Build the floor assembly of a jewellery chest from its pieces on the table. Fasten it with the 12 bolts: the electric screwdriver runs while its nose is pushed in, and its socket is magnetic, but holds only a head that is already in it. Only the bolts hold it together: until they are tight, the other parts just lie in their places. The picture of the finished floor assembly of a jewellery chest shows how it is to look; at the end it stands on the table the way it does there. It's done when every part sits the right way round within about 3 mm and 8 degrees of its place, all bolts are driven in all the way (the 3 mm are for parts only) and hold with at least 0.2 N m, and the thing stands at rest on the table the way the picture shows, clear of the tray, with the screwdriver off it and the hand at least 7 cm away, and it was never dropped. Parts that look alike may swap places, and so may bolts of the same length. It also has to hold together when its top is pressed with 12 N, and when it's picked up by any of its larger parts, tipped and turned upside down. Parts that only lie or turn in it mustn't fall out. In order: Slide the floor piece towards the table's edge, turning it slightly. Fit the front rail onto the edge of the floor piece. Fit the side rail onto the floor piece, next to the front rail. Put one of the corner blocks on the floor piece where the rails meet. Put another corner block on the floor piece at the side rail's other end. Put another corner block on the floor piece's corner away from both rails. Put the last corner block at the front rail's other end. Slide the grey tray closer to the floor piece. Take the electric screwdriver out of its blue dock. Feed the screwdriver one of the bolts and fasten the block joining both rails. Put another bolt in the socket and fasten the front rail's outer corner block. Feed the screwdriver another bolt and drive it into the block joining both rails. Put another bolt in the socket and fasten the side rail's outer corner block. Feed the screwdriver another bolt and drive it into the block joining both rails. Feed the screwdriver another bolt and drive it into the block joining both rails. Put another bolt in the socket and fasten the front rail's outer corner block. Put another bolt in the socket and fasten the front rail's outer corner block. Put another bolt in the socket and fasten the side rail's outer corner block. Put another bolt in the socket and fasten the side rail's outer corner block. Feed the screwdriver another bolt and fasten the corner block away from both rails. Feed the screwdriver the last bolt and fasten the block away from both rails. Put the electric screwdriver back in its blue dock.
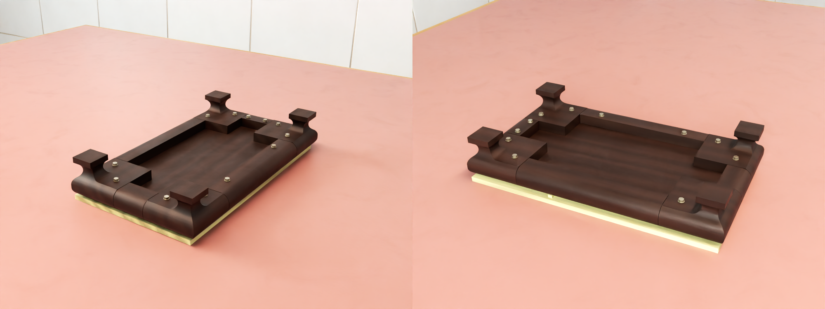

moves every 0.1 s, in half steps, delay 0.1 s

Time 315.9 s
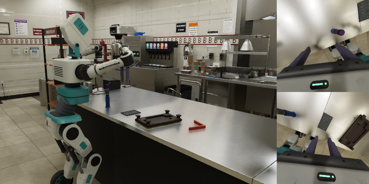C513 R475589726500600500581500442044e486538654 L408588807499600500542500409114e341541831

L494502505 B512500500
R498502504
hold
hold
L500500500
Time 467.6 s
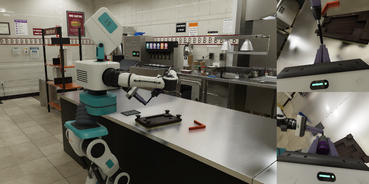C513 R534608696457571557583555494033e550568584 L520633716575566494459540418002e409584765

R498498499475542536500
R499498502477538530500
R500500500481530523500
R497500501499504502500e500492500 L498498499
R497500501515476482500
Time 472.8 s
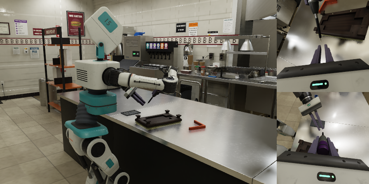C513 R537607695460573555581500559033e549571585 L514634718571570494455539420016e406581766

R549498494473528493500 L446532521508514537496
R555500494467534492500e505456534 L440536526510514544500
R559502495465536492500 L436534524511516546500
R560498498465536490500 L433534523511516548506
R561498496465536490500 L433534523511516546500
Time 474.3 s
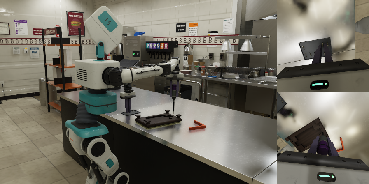C513 R572611691500600501599500486033e545551621 L481655730500600500418500443012e417571766

hold
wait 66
R500500500
R500504500 L500502500500502500500
R500508500 L500506500500504500500
R500512500 L498510499500504500500
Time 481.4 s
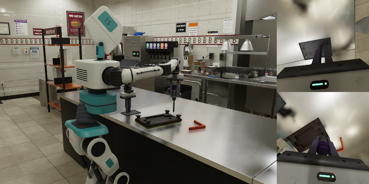C513 R572612691500600501599501486033e545551621 L482655730500600500417500444012e417571766

R500514500 L500510500
R500512500 L500510500500502500500
R500510500 L500508500
R500508500 L500506500
R500506500 L500504500500500500488
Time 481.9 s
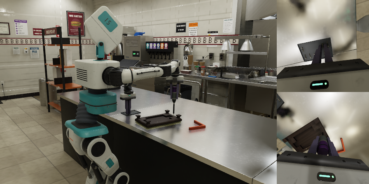C513 R572616691500600501599500486033e546553621 L481658730500600500416500446012e418572765

R500506500
R502508501
hold
hold
R500506500
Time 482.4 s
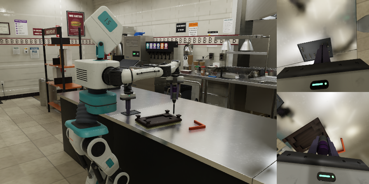C513 R573616691499600501599501486033e546553621 L481658730500600500416500446002e418572765

hold
hold
R500506500
hold
hold
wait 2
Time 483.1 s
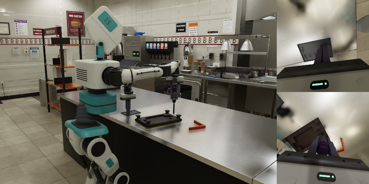C513 R573616691500600501599500486033e546553621 L481658730500600500416500446002e418572765

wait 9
R500504500
R500502500
R500498500
R500496500
R499494502
hold
R497498501
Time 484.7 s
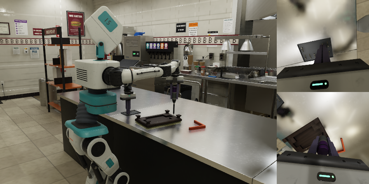C513 R573616691500600501599501486033e546553621 L481658730500600500416500446002e418572765

R500502500
R500504500
R500504500
R500506500
R500508500
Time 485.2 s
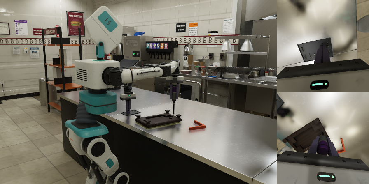C513 R572616691500600501599500486033e546553621 L481658730500600500416500446002e418572765

hold
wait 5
R500504500
R500502500
R500498500
R501496498
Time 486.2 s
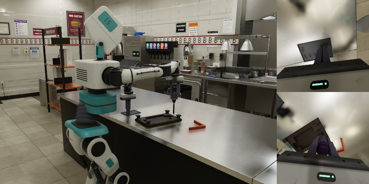C513 R572616691500600501599500486033e546553621 L481658730500600500416500446002e418572765

R501494498
hold
hold
R499500502
R499504502
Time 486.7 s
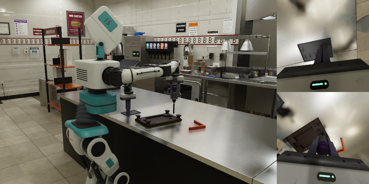C513 R573616691500600501599501486033e546553621 L481658730500600500416500446002e418572765

R500506500
R500506500
hold
R500508500
hold
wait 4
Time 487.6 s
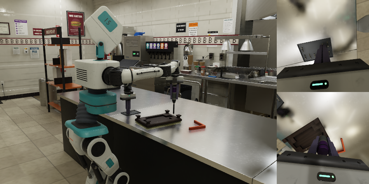C513 R572616691500600501599500486033e546553621 L481658730500600500416500446002e418572765

R500500500
R500496500
R500490500
R500480500
R500476500
